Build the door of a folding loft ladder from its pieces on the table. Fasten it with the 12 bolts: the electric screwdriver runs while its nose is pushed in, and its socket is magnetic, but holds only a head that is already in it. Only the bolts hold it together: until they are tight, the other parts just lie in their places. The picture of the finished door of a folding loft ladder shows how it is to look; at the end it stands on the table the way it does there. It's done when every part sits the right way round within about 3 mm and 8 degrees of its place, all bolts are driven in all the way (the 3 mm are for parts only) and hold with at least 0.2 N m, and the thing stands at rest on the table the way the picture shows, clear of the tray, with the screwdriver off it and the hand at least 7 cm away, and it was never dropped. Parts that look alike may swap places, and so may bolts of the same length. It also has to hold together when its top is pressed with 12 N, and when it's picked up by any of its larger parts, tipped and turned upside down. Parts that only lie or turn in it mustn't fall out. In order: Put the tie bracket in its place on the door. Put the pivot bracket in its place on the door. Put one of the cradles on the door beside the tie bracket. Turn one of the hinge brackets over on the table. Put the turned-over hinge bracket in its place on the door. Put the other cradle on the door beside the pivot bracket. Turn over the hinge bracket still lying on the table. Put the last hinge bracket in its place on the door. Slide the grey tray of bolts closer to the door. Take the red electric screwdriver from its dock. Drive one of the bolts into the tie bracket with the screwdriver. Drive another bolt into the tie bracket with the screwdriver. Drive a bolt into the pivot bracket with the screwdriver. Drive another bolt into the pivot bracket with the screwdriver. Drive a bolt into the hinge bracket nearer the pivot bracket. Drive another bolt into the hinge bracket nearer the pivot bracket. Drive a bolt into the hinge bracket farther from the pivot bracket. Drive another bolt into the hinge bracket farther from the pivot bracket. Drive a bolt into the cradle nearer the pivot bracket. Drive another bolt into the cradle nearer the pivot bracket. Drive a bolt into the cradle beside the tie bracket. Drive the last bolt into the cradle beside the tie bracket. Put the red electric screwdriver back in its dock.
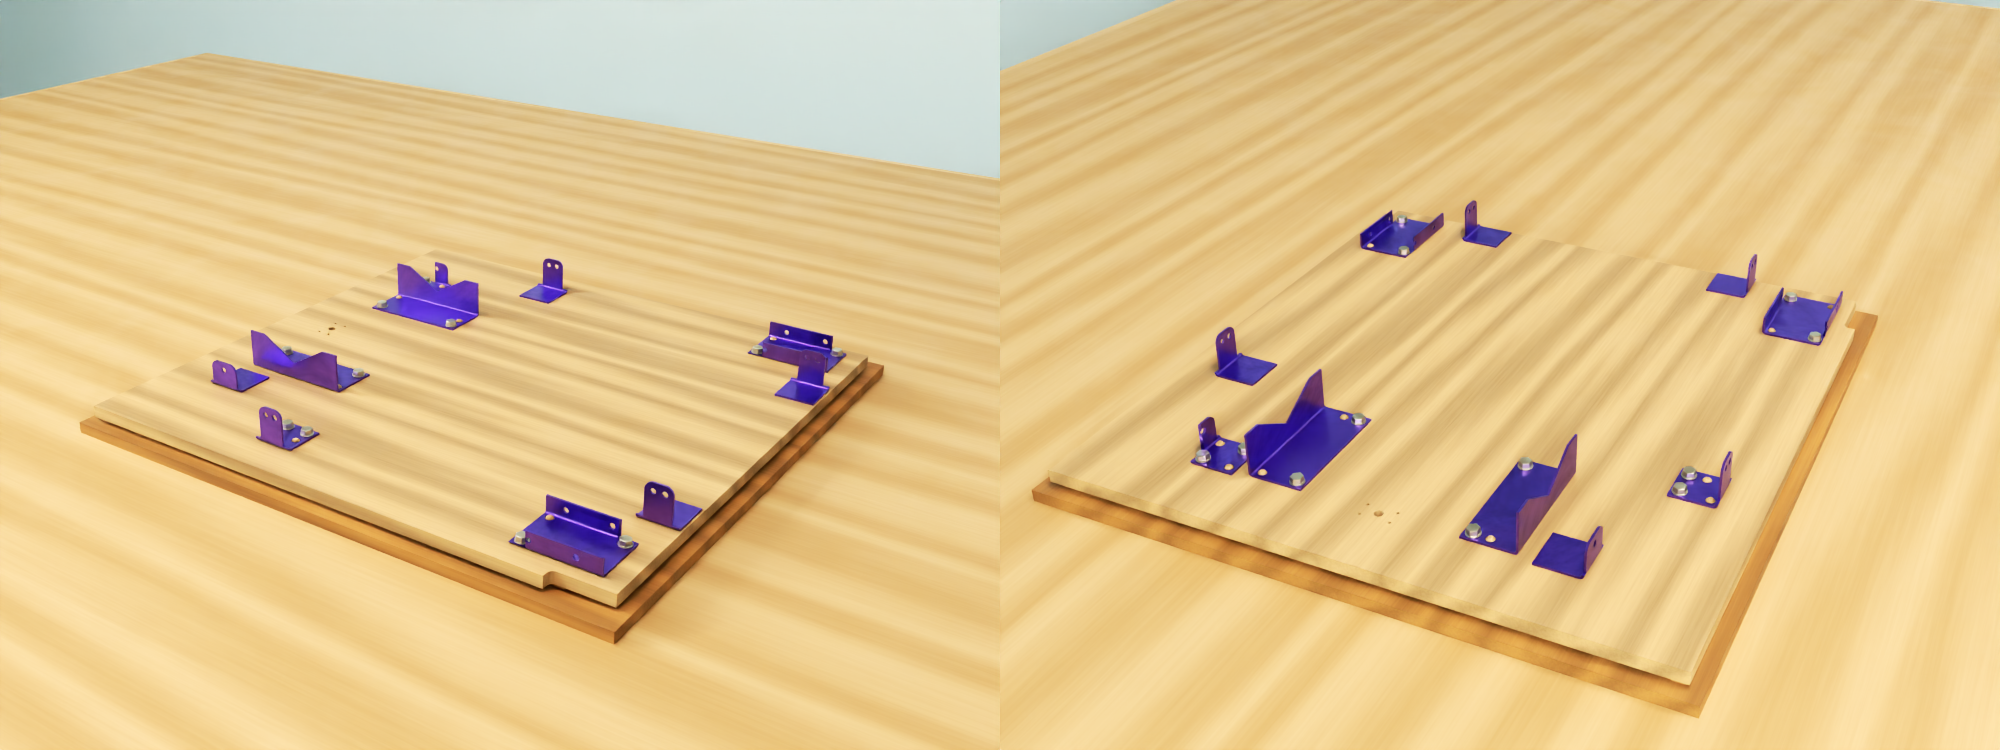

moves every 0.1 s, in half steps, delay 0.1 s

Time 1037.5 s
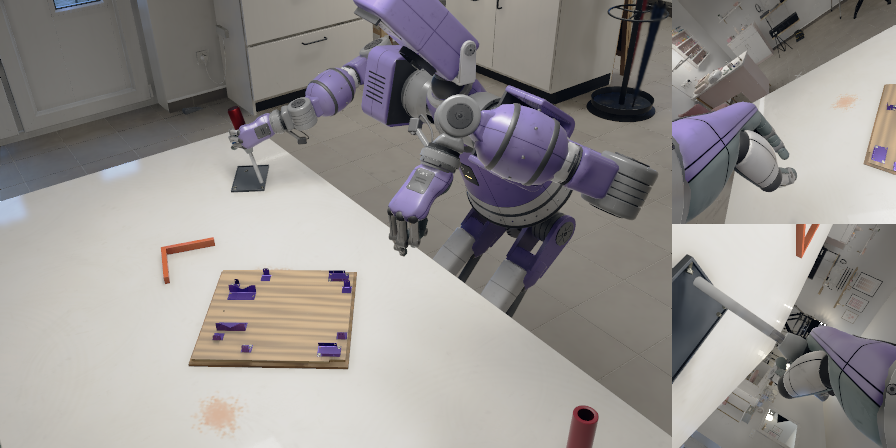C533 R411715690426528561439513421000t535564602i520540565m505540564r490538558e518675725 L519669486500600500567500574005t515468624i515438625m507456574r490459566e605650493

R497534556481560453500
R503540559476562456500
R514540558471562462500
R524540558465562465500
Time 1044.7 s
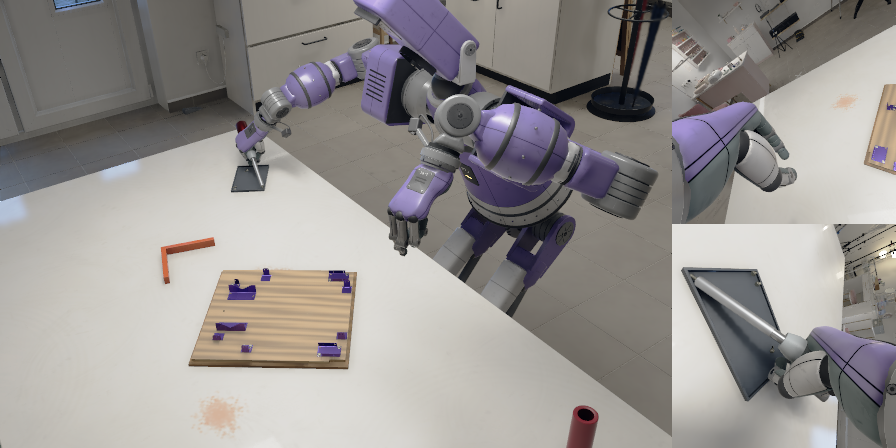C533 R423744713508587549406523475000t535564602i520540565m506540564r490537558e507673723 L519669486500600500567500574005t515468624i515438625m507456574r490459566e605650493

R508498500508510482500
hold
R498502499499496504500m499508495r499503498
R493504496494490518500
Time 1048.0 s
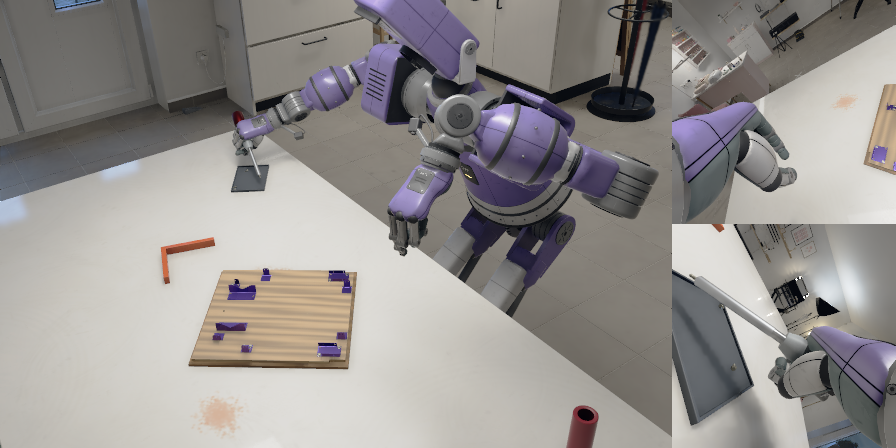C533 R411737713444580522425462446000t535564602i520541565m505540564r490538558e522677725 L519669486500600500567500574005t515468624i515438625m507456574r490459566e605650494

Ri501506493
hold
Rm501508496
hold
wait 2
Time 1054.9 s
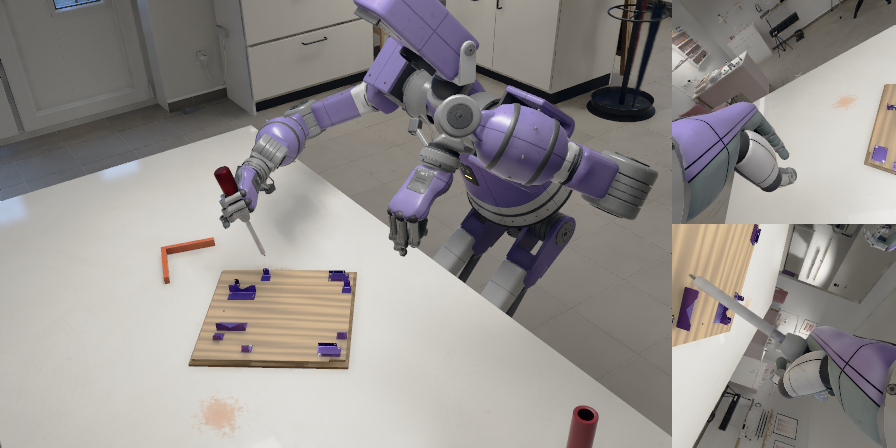C533 R420701560416527452548491413000t535564602i521541564m505540564r490538558e466698678 L519669486500600500567500574005t515468624i515438625m507456574r490459566e605650494

R501494391496466517500
R500498395495468515500
R495500400495472515500
R485504407495474513500i501507494e464396399
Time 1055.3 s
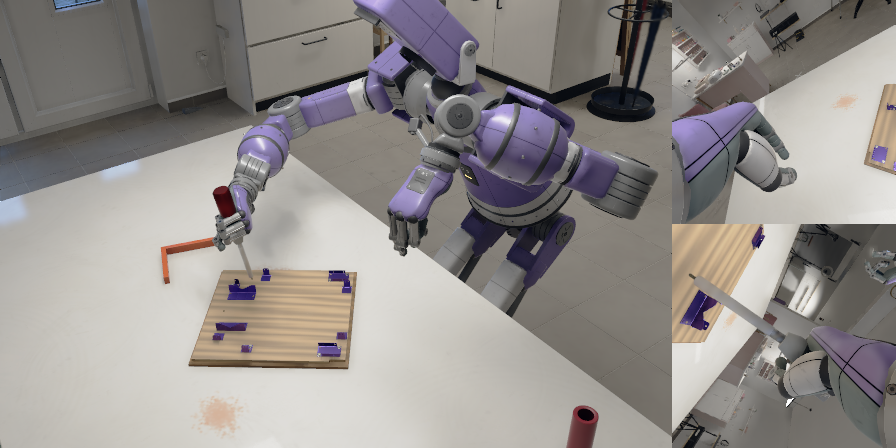C533 R421700538427515433567497426000t535564602i521541564m505540564r490538558e457689662 L519669486500600500567500574005t515468624i515438625m507456574r490459566e605650494

R476506415495474513500
R476512430494476512500m501508496
R479516443496480509500
R483522463499488506500
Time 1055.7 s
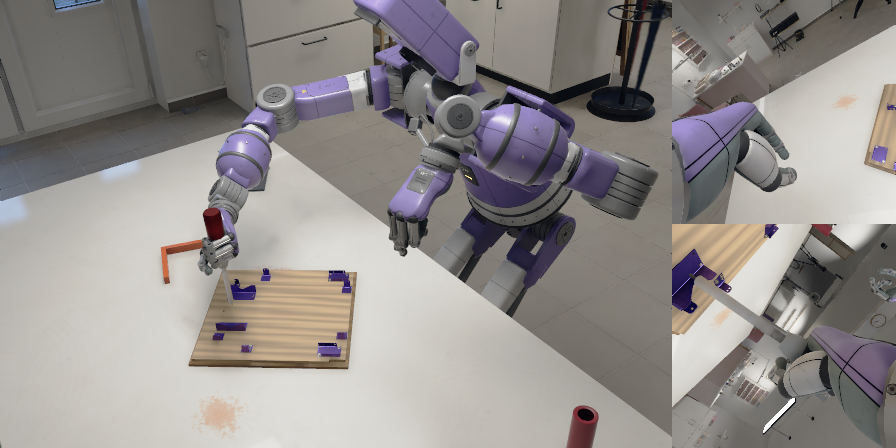C533 R417702521438505421579502438000t535564602i521541564m506540564r490538558e452673641 L519669486500600500567500574005t515468624i515438625m507456574r490459566e605650494

R489520478501494504500
R494518491
R497510497
R500506500
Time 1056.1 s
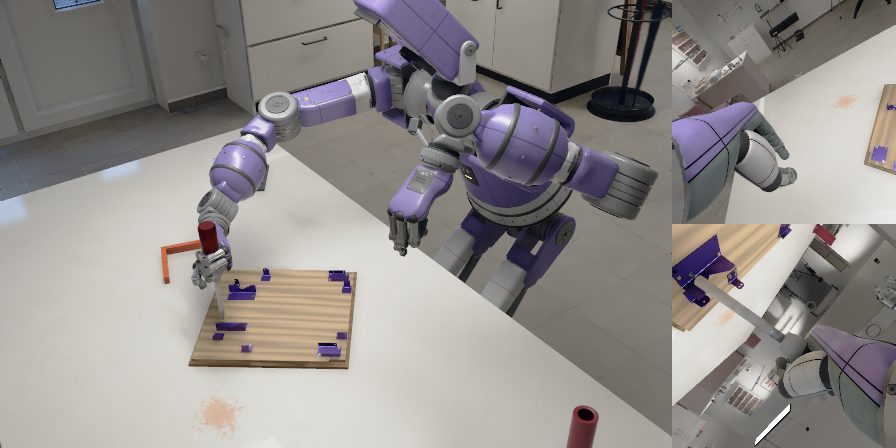C533 R414706516442503419581504442000t535564602i521541564m506540564r490538558e454674630 L519669486500600500567500574005t515468624i515438625m507456574r490459566e605650494

Ri500507494m499508496
hold
hold
hold
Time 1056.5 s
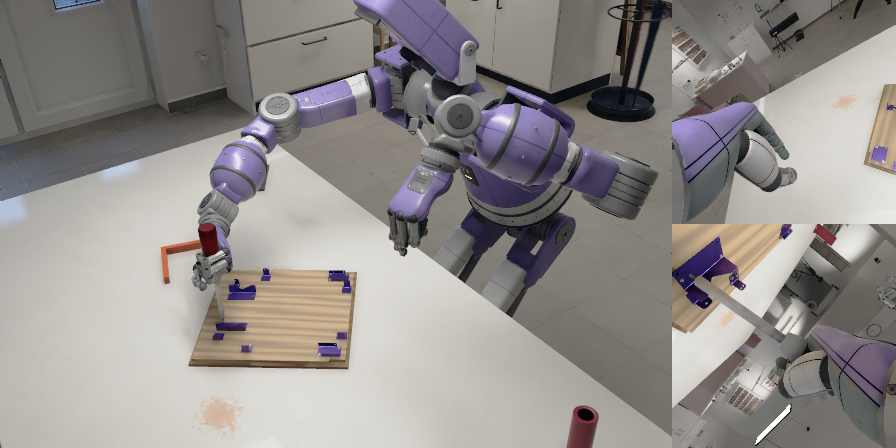C533 R414707516442503419581504442000t535564602i520541565m505540564r490538559e454674630 L519669486500600500567500574005t515468624i515438625m507456574r490459566e605650494

Rm500507495
hold
hold
hold
Ri501507494
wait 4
Rm501508496
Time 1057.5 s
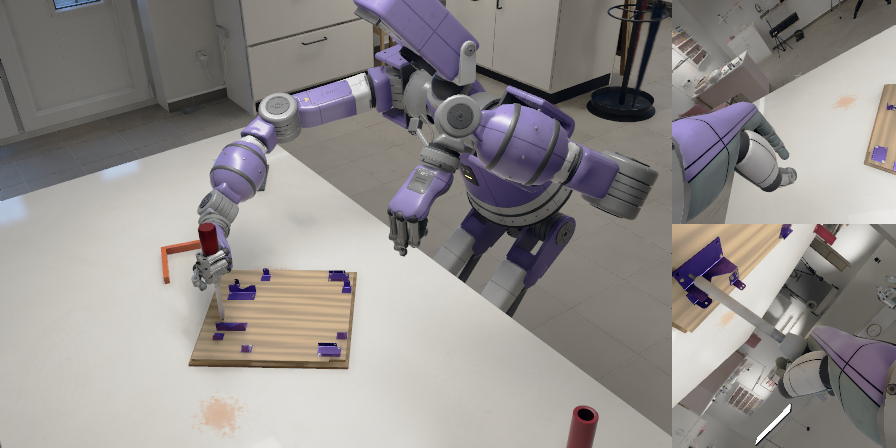C533 R414707516442503419581504442000t535564602i520541564m505540564r490538559e454674630 L519669486500600500567500574005t515468624i515438625m507456574r490459566e605650494

hold
hold
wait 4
Rm499507495r500502497
hold
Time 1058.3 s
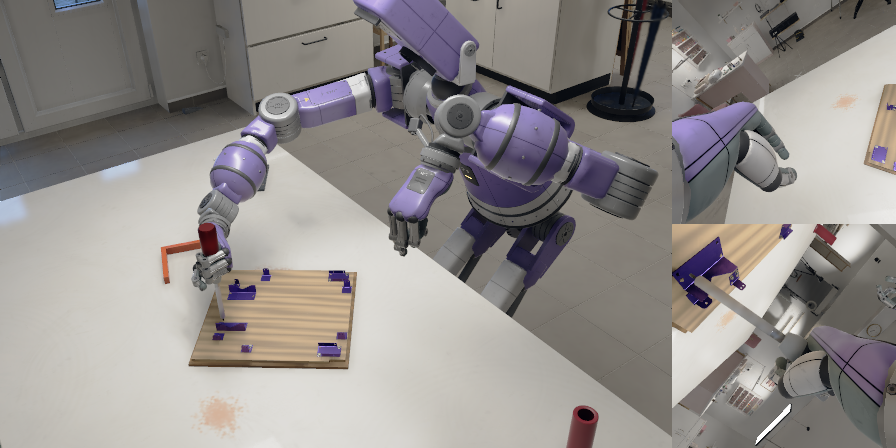C533 R414707516442503419581504442000t535564602i520541565m506540564r490538559e454674630 L519669486500600500567500574005t515468624i515438625m507456574r490459566e605650494

hold
hold
hold
R498500500
R496502499501498498500
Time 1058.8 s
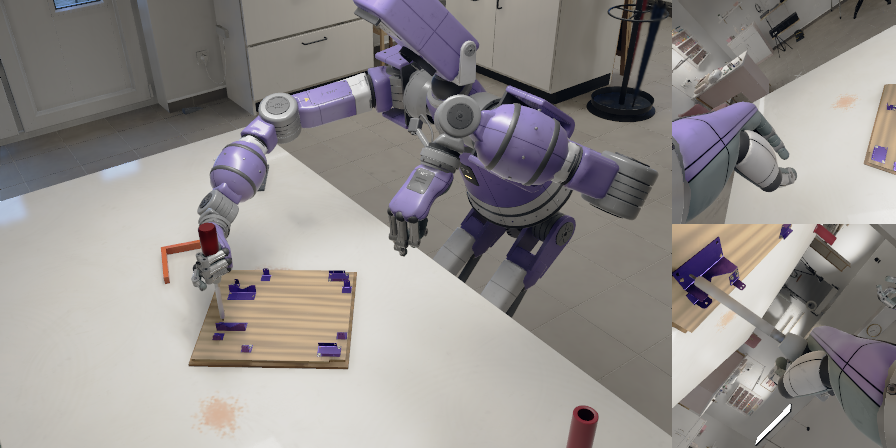C533 R414707516442503419581504442000t535564602i520541565m505540564r490538558e454674630 L519669486500600500567500574005t515468624i515438625m507456574r490459566e605650494

R493504497
R493504497
R495508497
R498508499r500502498
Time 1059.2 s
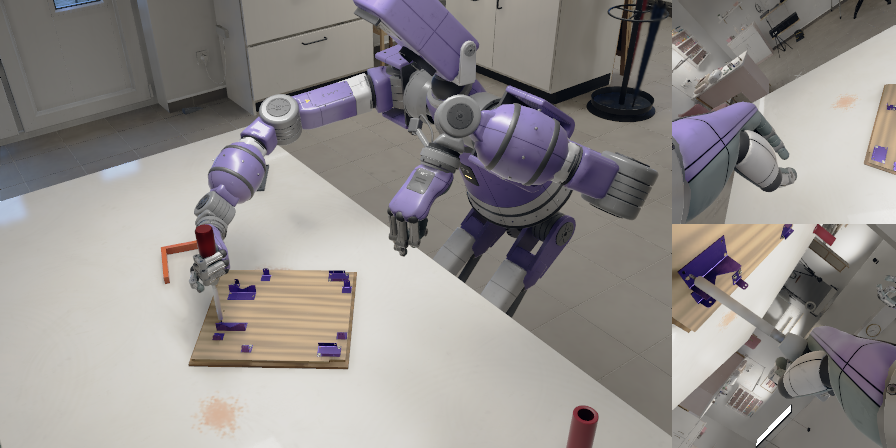C533 R413708516442503418582503442000t535564602i520541565m505540564r490538558e455675628 L519669486500600500567500574005t515468624i515438625m507456574r490459566e605650494

hold
R500502500i501506493
R500504500m501508496
R500504500
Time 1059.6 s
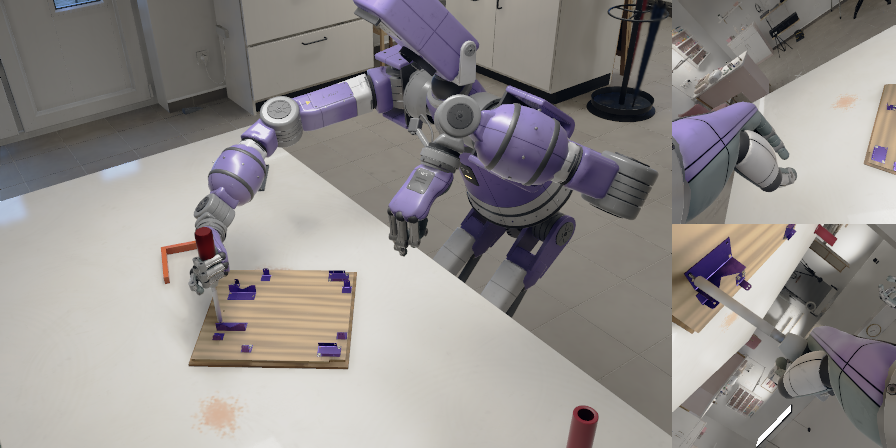C533 R413709516442503418582503442000t535564602i520541564m505540564r490538558e455676627 L519669486500600500567500574005t515468624i515438625m507456574r490459566e605650494

hold
R500500500
hold
Ri501507494
Rm499508496
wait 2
Rr499502498
